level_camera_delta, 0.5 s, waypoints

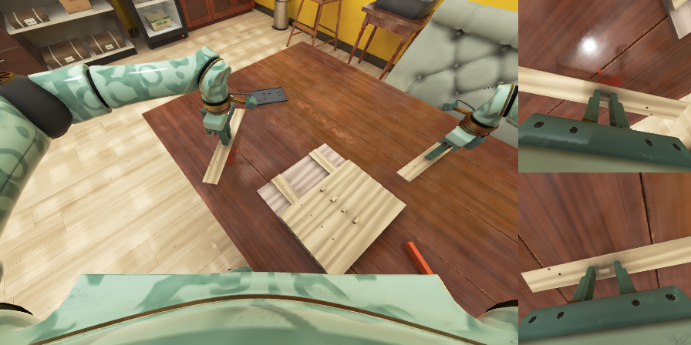R 600 481 353, 0 100 0, 84 0 54, 34. L -104 419 367, 0 100 1, -21 1 -98, 17. Base. Head 0 60. Camera 500, 0 87 50, 100 0 0

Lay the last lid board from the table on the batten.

R500500500500500500476 L500500500500500500493 B500500500
